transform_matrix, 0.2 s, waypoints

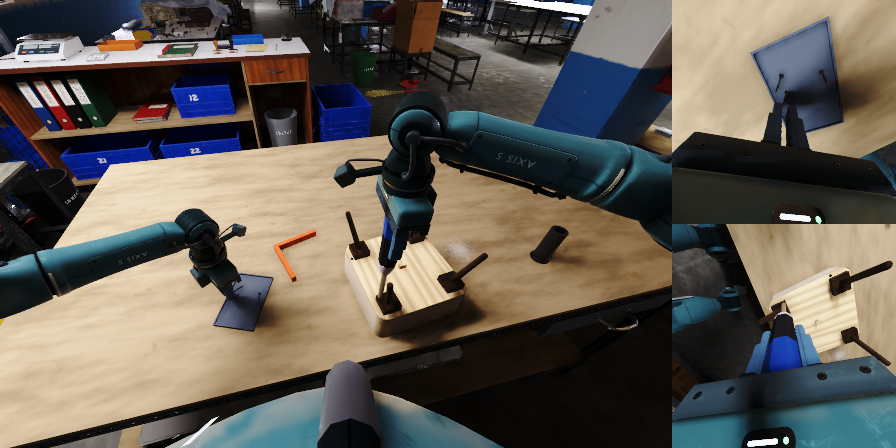R 436 -81 258, 0 1 -100, 98 17 0, 31. L 473 272 39, 0 -1 -100, -65 -76 0, 8. Base. Head 2 43. Camera 111 3 605, 73 3 -68, 4 -100 0
right matrix: -0.174 0.985 0.003 0.436 0.985 0.174 0.006 -0.081 0.006 0.004 -1.000 0.258; gripper: 0.031
left matrix: 0.760 -0.650 0.004 0.473 -0.650 -0.760 -0.006 0.272 0.007 0.002 -1.000 0.039; gripper: 0.008
base: 0.000 0.000 0.000
head: 0.036 0.752

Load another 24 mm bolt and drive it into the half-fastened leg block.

right matrix: -0.173 0.985 0.002 0.436 0.985 0.173 0.007 -0.082 0.007 0.003 -1.000 0.252; gripper: 0.000
left matrix: 0.760 -0.650 0.003 0.474 -0.650 -0.760 -0.006 0.272 0.006 0.003 -1.000 0.039; gripper: 0.009
head: 0.039 0.752
